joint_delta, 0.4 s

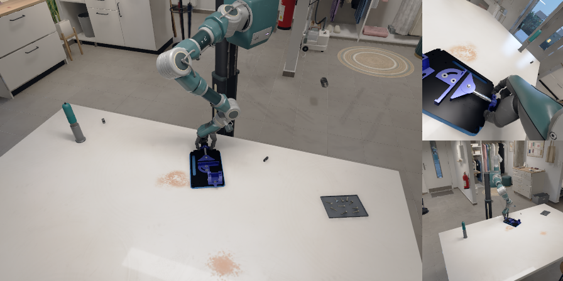R joints 62 77 -124 121 -132 84 13, 186 -405 30, 2 -6 -100, -62 -78 4, 23, tips 15 23 124, 16 77 125, 6 45 62, -10 43 56, -22 42 51. Torso joints 768. Base. Camera 878 -1002 886, -55 50 -66, 68 74 0

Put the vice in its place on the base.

R504502502503495505486485t501513497i501486498m500500500r500500500l500500500 B500500500
